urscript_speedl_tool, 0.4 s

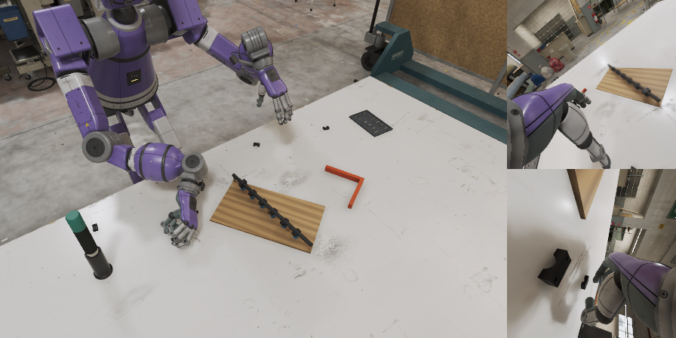R -235 818 569, -70 50 -52, 60 0 -80, 19, tips 17 23 107, 17 71 108, 6 44 74, -10 40 66. L 58 648 941, 0 100 0, -61 0 80, 96, tips 15 12 123, 21 -106 124, 4 -106 125, -13 -107 122. Base. Camera 1596, 0 69 72, 100 -1 0

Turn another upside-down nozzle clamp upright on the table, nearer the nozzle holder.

speedl(in_tool([-0.073, -0.113, 0.077, 0.15, 0.06, 0.13]), a=5) # right
rq_move(205) # right
set_thumb([0.000, 0.000, 0.000]) # right
set_index([0.000, 0.000, 0.000]) # right
set_middle([0.000, 0.000, 0.000]) # right
set_ring([0.000, 0.000, 0.000]) # right
speedl(in_tool([0.000, 0.000, 0.000, 0.00, 0.00, 0.00]), a=5) # left
rq_move(0) # left
set_thumb([0.000, 0.000, 0.000]) # left
set_index([0.000, 0.000, 0.000]) # left
set_middle([0.000, 0.000, 0.000]) # left
set_ring([0.000, 0.000, 0.000]) # left
set_base([0.000, 0.000, 0.000])
